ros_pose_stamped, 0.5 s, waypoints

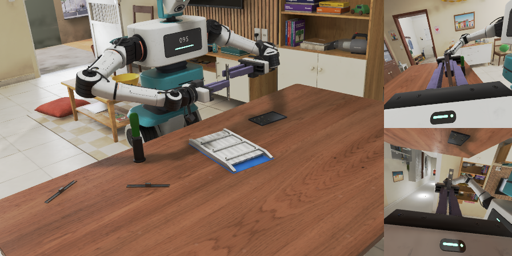R 402 -11 239, 0 100 0, -100 0 0, 7. L 401 12 272, 0 -100 0, -100 0 0, 30. Base. Camera 1553 -1097 722, -73 57 -39, 64 77 -7
right_pose: {position: {x: 0.4015, y: -0.0111, z: 0.2391}, orientation: {x: -0.501, y: 0.500, z: 0.498, w: 0.501}}
right_gripper: {position: 0.0067}
left_pose: {position: {x: 0.4013, y: 0.0120, z: 0.2722}, orientation: {x: 0.500, y: -0.500, z: 0.501, w: 0.499}}
left_gripper: {position: 0.0299}
base: {forward: 0.0000, left: 0.0000, turn_left: 0.000}

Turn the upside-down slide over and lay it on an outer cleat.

right_pose: {position: {x: 0.4006, y: -0.0119, z: 0.2396}, orientation: {x: -0.502, y: 0.500, z: 0.498, w: 0.500}}
right_gripper: {position: 0.0005}
left_pose: {position: {x: 0.3994, y: 0.0332, z: 0.2722}, orientation: {x: 0.500, y: -0.500, z: 0.501, w: 0.499}}
base: {forward: -0.0001, left: 0.0000, turn_left: 0.000}
